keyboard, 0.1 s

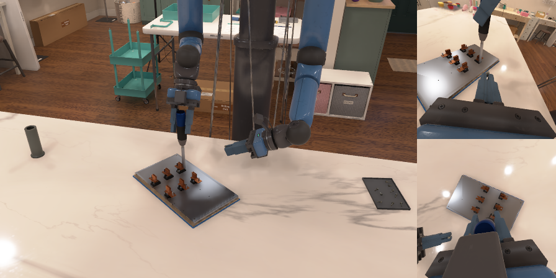R -86 571 999, -10 87 -49, -97 2 23, 35. L 68 649 1002, -89 41 21, 23 0 97, 3. Camera 747, 0 52 85, 100 0 0

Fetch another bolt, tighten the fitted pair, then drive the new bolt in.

R> r2 x35 L> z3
